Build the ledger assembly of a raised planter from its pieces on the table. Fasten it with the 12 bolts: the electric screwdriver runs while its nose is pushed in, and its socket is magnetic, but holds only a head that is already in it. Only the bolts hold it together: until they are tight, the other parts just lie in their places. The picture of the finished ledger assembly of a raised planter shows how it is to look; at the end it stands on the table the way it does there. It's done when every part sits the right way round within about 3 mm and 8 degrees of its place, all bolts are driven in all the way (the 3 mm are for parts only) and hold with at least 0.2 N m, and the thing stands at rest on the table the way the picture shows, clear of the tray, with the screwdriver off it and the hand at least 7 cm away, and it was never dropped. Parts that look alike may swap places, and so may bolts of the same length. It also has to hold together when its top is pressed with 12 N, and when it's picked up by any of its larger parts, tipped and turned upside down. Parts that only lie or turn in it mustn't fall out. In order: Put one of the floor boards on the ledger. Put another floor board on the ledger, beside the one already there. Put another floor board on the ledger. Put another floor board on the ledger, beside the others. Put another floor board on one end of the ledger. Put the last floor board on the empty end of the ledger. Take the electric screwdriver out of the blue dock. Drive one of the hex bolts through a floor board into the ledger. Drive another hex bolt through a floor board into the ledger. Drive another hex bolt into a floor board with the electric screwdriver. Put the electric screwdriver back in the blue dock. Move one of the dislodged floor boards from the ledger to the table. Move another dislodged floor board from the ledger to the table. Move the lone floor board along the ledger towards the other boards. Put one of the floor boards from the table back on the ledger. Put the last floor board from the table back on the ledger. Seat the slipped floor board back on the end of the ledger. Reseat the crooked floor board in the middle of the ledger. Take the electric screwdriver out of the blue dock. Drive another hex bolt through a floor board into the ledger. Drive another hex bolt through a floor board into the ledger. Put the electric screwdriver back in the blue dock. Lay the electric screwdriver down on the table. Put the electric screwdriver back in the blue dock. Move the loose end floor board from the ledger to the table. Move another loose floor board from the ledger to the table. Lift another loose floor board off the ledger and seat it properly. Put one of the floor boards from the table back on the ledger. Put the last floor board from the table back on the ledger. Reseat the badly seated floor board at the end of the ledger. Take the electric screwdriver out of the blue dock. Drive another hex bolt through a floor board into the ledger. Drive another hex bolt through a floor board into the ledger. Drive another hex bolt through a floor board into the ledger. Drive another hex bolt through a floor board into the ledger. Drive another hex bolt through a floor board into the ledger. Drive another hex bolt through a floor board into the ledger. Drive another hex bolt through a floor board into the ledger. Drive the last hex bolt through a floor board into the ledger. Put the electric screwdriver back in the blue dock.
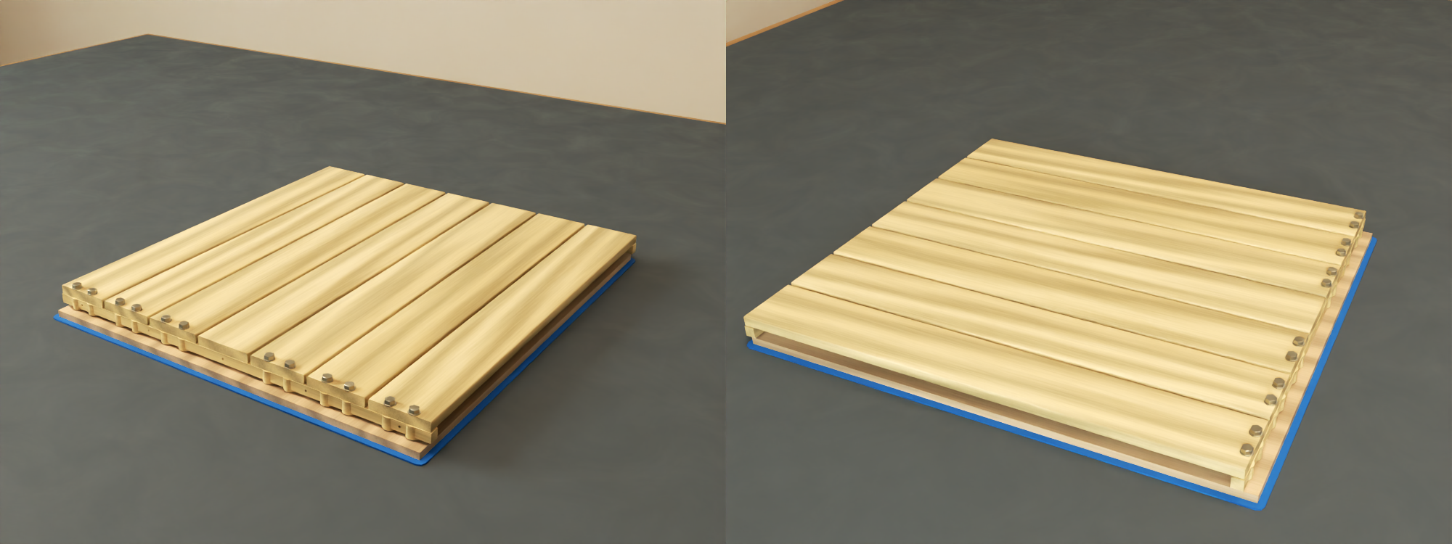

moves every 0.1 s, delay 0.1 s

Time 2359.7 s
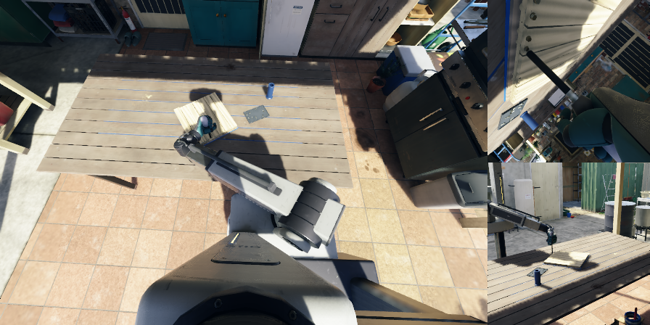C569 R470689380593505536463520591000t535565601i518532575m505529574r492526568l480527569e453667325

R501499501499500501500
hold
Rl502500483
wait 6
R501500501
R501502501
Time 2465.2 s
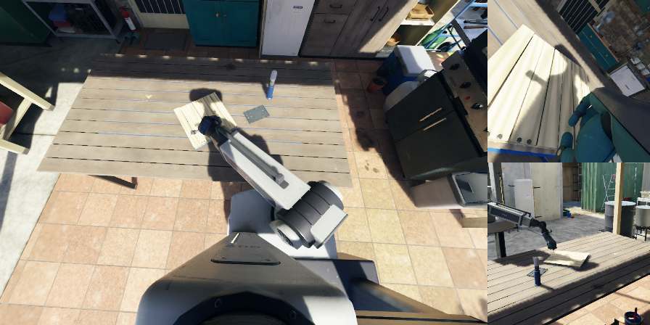C569 R460710379504600501488500599000t518534604i518562604m506536586r491531578l482533570e481653333

R492518490499501504500
R496515495
R499509499500500501500
hold
hold
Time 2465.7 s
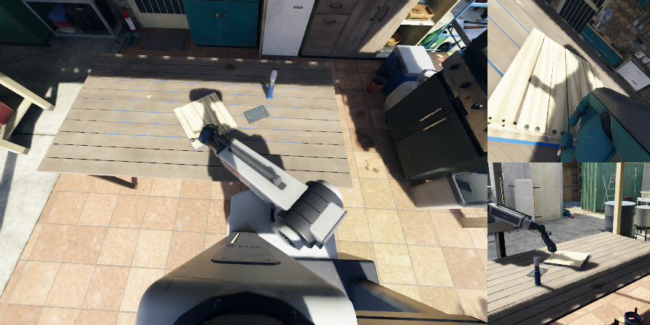C569 R456718374499600500489500599000t518534604i518562604m506536587r491531578l482533570e480658331

hold
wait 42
R500502501
R500504501
R500504501
R500504500
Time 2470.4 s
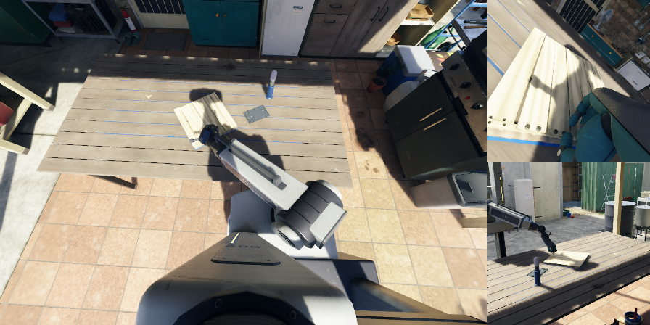C569 R456719375499600500489500599000t518534604i518562604m506536587r491531578l482533570e480659331

hold
R501501501
hold
R501501501
hold
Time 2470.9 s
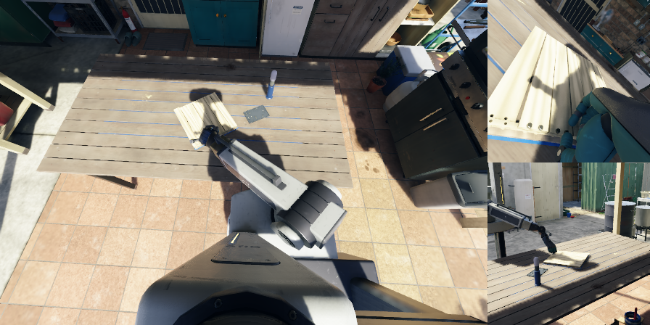C569 R456720375499600500489500599000t518534604i518562604m506536587r491531578l482533570e480660331

R501501501
hold
R501501501
R501501500
R501501500
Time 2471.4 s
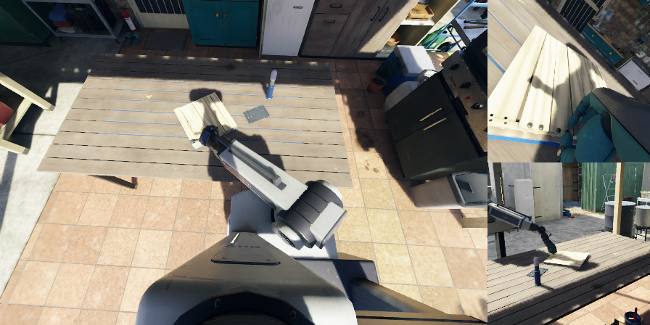C569 R456721375499600500489500599000t518534604i518562604m506536587r491531578l482533570e480661331

R501502501
R501502501
R501499500
R501499500i500500501
hold
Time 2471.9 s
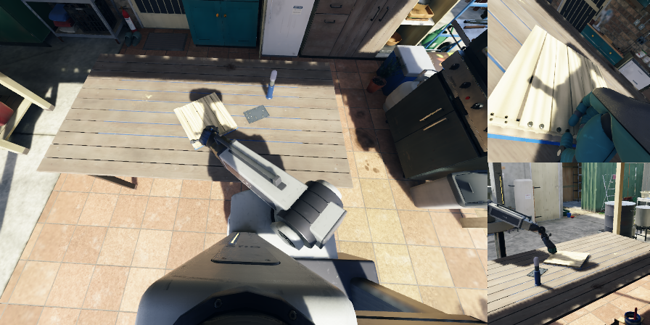C569 R456721374499600500489500599000t518534604i518562604m506536587r491531578l482533570e480661331

hold
R501500501
hold
hold
hold
hold
hold
hold
hold
hold
hold
hold
hold
Ri499501500
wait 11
Ri500500501
hold
hold
hold
hold
hold
hold
hold
Ri499500500
hold
hold
hold
hold
hold
Ri500500499
R501500501499500500500
R501500502496500499500
R500499503495500499500
Ri500500501
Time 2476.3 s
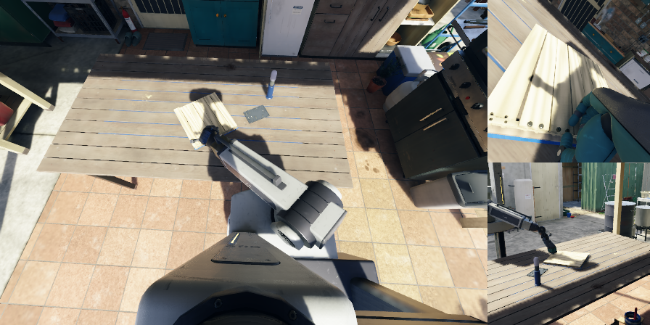C569 R456721375500600497489503599000t518534604i518561604m506536587r491531578l482533570e479660333

R501499501499499500500
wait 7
Rt500502500i500498499
Rt500502499
Rt500505498i501495498m500499497r500499497l501499498
Rt500506497i501494497m500498496r500499496l502499496
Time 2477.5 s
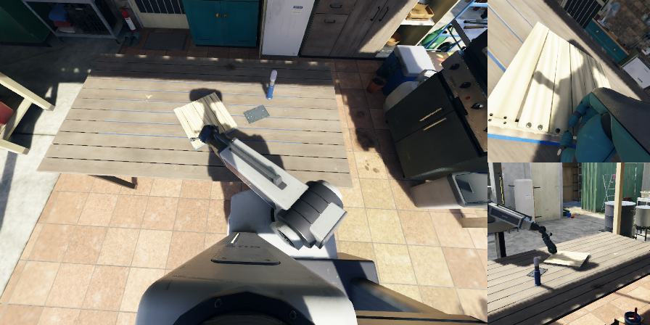C569 R456721375500600495488505599000t518536604i519560604m506536587r491531578l482533570e479659334

Rt500506497m500498496r500499496
Rt500498502i500502501m500500499r500500499l501500500
Rm500501503r500501503l500501502
Ri499503502r500501503
Rm500501503l500501502
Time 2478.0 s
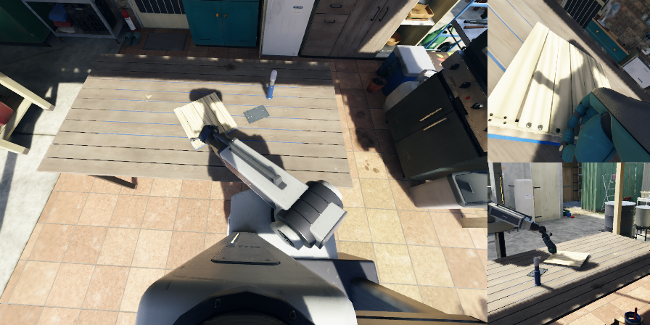C569 R456721375500600495488505599000t518538603i519558603m507535585r491531577l483532567e479659334

Rl500500502
hold
Rl500500502
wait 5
Rt499502500i500499500
Rt500505500i501496499
hold
Rt500500499i500496499
Rt500500498i500499500
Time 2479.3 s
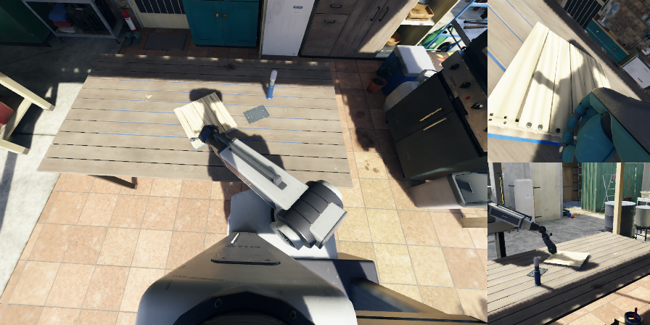C569 R456721375500600495488505599000t517539605i520555603m507536586r491532578l482532570e479659334

Rt500503497i500498499m500499497r500499497l500500498
Rt501506496i501496497m500498496r500499496l501499496
Rm500498496r500499496
Rt501508496i501496497m500498496r500499496l502499496
Rm500498496r500499496l501500496
Rm500499496r500499496l501500496
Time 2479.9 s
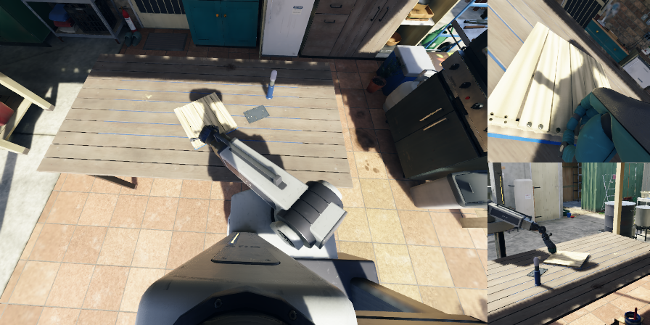C569 R456721375500600495488505599000t518539603i520551600m507533581r491530574l483531565e479660334

Ri500497499m500499496r500499496l501500496
Rt501508496m500499496r500499496l501500496
Rm500499496r500499496
Ri501497498m500499496r500499496l500500497
Rt501509496m500500496r500500496
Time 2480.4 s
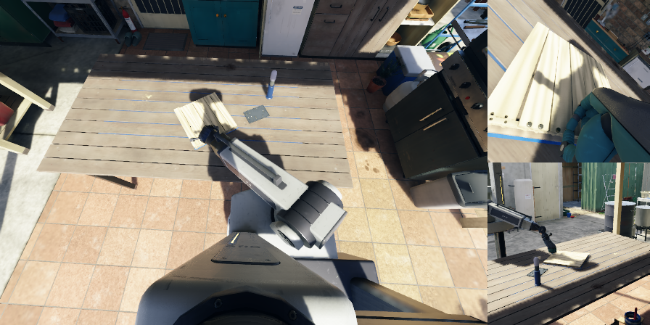C569 R456721375500600495488505599000t517540604i520550601m507532575r492529568l484531558e479660334

Rr500500496
Rm500501498r500500496
Rm500501498
Rm500501498
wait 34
Rt501508496m500500501r500501499l500500502
Rt501502498i499502501m500501507r500500503
Rt501496499i498508503m500502512r500502509l500500509
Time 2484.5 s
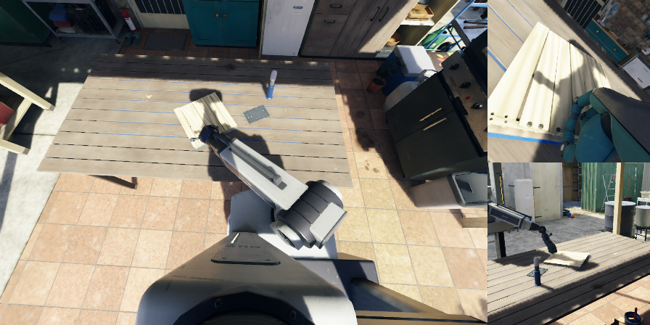C569 R456721375500600495488505599000t517540605i521551601m507533574r492529567l483531558e479660334

Rt500494500i497511504m499503515l499500509
Rt500493500
Rt500496500i498505501r499501503
Rm500501502r499501503l500501502
Rl500501502
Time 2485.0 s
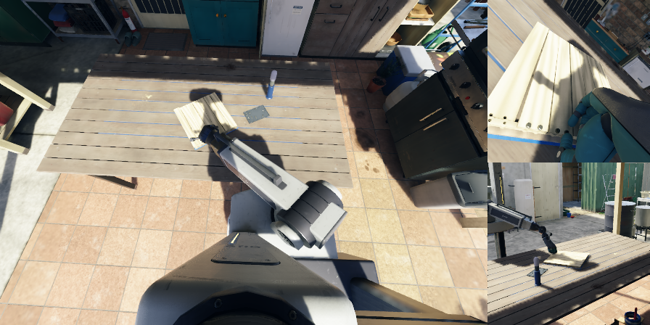C569 R456721375500600495488505599001t518533604i518562605m506536587r491531576l482531567e479659334

Rr500501503l500501502
Rr500500502l500501502
Rl500501504
hold
Rl500500501
Rl500500501
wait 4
R500500501503501500500
R500500500507501501500
R501500499507500501500
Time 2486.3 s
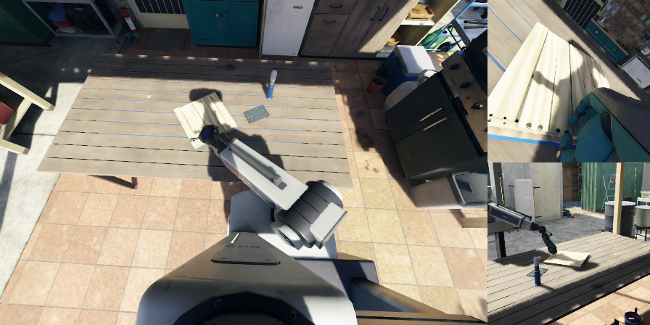C569 R456721375500600500489500599001t518533604i518562605m506536587r491531579l482532571e479660332

R501500500
hold
R501501501
hold
hold
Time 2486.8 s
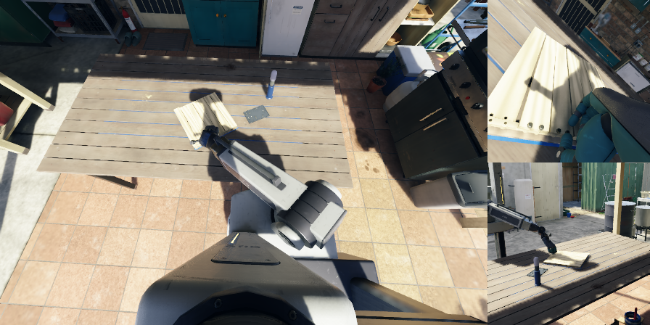C569 R456721375500600503489497599001t518533604i518562604m506536587r491531579l482532571e480661330

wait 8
R501501501
hold
R501502501
hold
Ri500501501
R501501500
hold
hold
Ri499501501
Ri499501502
hold
hold
Rt500502500i500499500
R501501501m500500499r500500499l501500500
Rt500504498i501496498m500499497r500499497l501500498
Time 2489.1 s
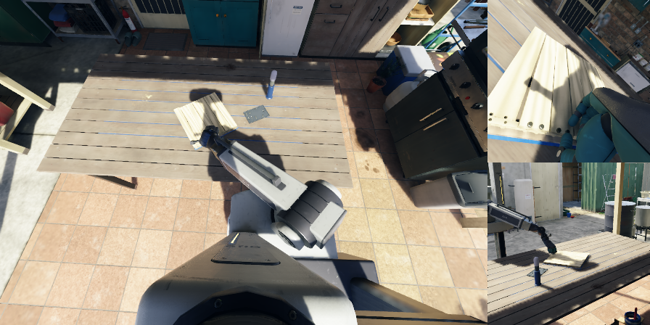C569 R456721375499600503489497599000t518535604i519561604m506536587r491531579l482532570e480662330

Rt500506497i501494497m500498496r500499496l502499496
Rt500506497i501494497m500498496r500499496
Rt500499502i500502502m500500499r500500499l501500500
R500501501t499498501m500501503r500501502l500501502
Rt500497502i499504502m500501503
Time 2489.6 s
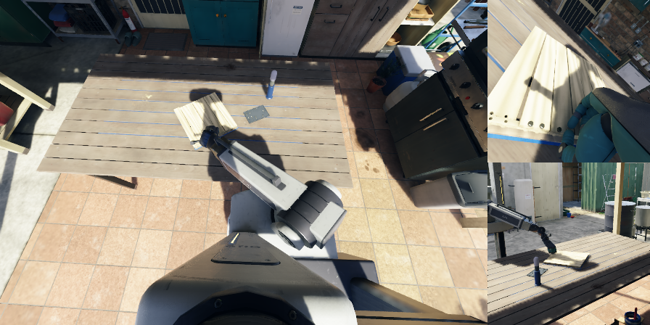C569 R456721375499600503489497599000t517537603i519558603m506535585r491531577l483532568e480662330

R501502501m500501503l500501502
Rt500499501i499503502l500500502
Rm500501501
Rl500500502
Ri499504503
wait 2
Rt500501501i499501502
R501501501500500500500t500501500i500500501
Rt500504498i500497499m500499497r500499496l500500498
Rt501506497i501495498m500498496l501499496
Rt501506497i501494497m500498496r500499496l502499496
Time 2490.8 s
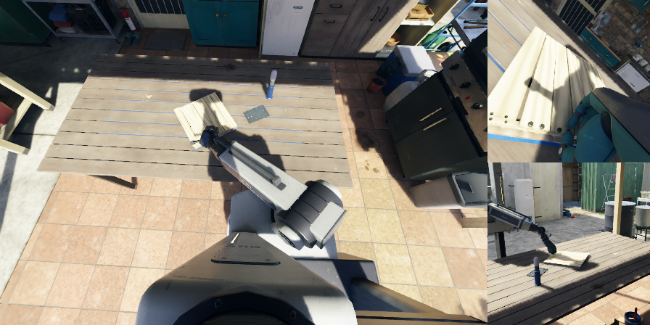C569 R456721375499600504488496599000t517537603i519557602m506536585r491531577l482532569e480662330

Rt501506498m500498496r500499496l502500496
Rt500503500i500501501m500498496r500499496l502500496
Rt500500501i500503502m500499496r500499496l500500497
Rm500500499l500500501
Ri499502501m500502502r500500501l499500504
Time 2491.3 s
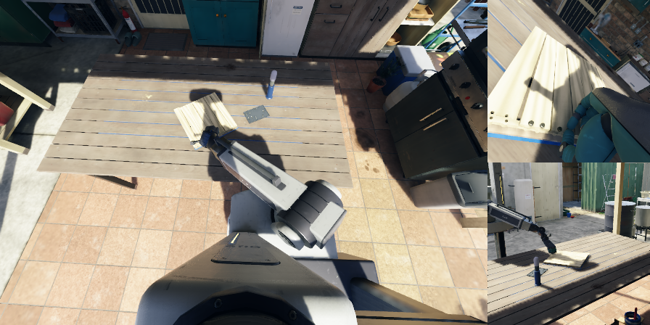C569 R456721375499600504488496599000t518539603i520555602m507533579r492530572l483531563e480662330

Rm500502504r500501502l500501505
Rm500502504r500501503l500501505
Rm500501503
Rt500501500m500501502
Rt500504499i500497499m500500501r500500499
Rt501506498i501495498m500498496r500499496l501500497
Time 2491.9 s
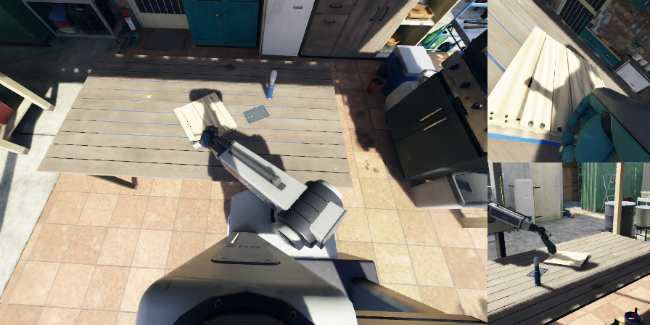C569 R456721375499600504488496599000t518538603i519556603m507535584r492531576l483532568e480662330

Rt501507497i501495497l501499496
Rt501508497i501496498m500498496r500499496
Rm500499496r500499496l501499496
Rm500499496r500499496l501500496
Rm500499496r500499496l501500496
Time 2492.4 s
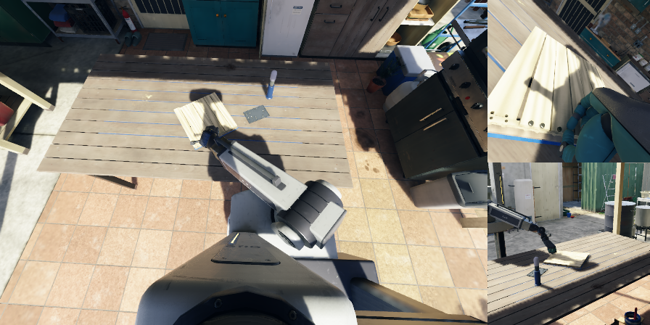C569 R456721375499600504488496599000t518539604i520554602m507533578r492529571l483530562e480662330

Rm500499496r500499496l501500497
Rm500499496r500499496l500500497
Rm500500496r500500496
Rm500500497r500500496
Rm500500497
Rm500500498r500500497
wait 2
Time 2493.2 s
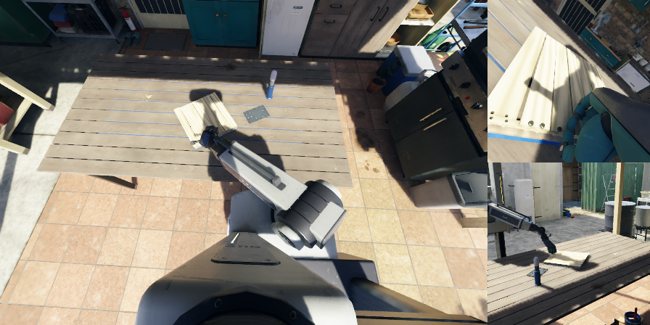C569 R456721375499600504488496599000t518539604i520554602m507532570r492528564l483531557e480662330

hold
hold
hold
hold
hold
hold
hold
hold
hold
hold
hold
hold
Rt501508496
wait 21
Rt502511494i501494496m500500501r499501499l501500501
R500502501t502518488i502488491m500501503r499501500l501500503
Rt504523482i504483486m500500502l501500502
Rt504523482i503483485m500501500r500500498l500500501
R501503501t505524482i504482485m500500498
Rt504521484i504483486
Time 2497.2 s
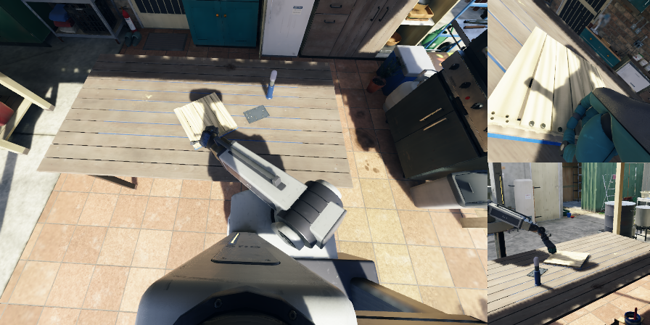C569 R456721375499600504488496599000t517541602i520554602m507533571r492529564l483530558e480662330

Rt503518488i503485488
R501502501t503515491i503487491m500500501r500501500l501501501
Rt501509495i502489492m500500503r500501501l501501502
Rt502510495m500500504r500500502l501500503
Rt502511494i503488491
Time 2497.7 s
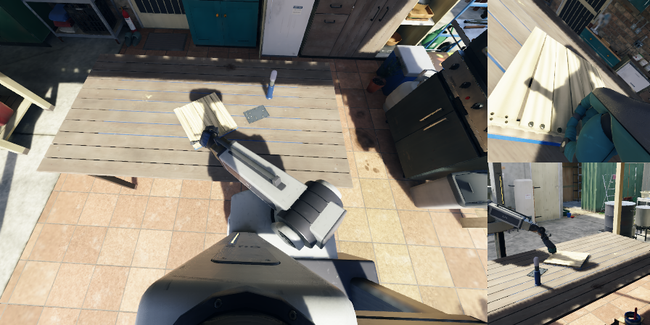C569 R456721375499600503488496599000t518545600i520553602m507533573r492530565l483531559e480662330

hold
Rt502512493
Ri503487490
Rt503513492i503486490
R501503500500497500500i503486489m500500499r499500498
R502502500500493500500t503514491
R502503500500491500500i503485488l500500499
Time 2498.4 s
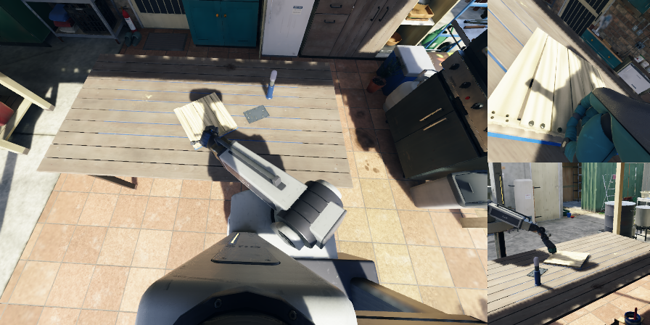C569 R456721375499600504484496599000t517545601i520553602m507533574r492529566l483530560e481662330

R501503501500491500500t503515490m500500499
R501503501500494500500i503484487r500500498
Ri503485488m500500499
Rm500500499
Rt504515489i504484487r500500498
Rt504516489m500500499l501501500
Rt504516488i504483486m500500499l501501499
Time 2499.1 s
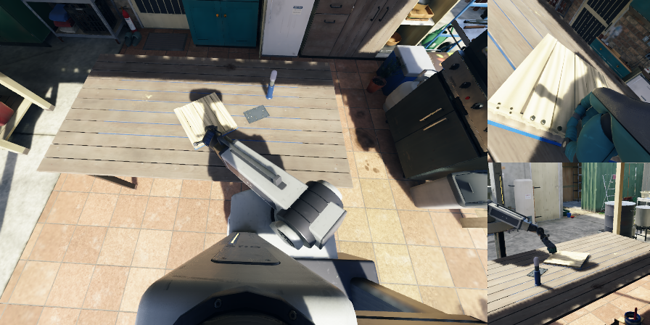C569 R456721375499600504475496597000t517545600i520553601m507533571r492529564l483531557e483662331

Rt504517488
Ri504483485m500500499
Rm500500499
R501503500499498500500
R501503500499494500500m500500499
R501503500500491500500r500500499
R501503500500491501500
